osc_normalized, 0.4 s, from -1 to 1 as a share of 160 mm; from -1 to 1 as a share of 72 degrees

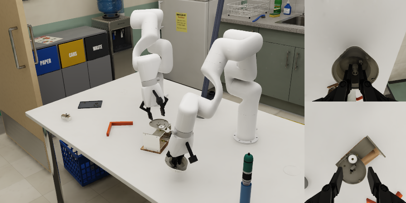R 397 26 169, 0 25 -97, 93 -36 -10, 57. L 542 299 99, 1 -24 -97, 98 -21 6, 13. Camera 1446 1161 953, -61 -67 -42, -73 69 -5

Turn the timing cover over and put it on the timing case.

[0.108, -0.265, 0.185, 0.313, 0.134, -0.259, -1.00, -0.154, -0.469, 0.296, -0.286, -0.057, -0.111, 1.00]
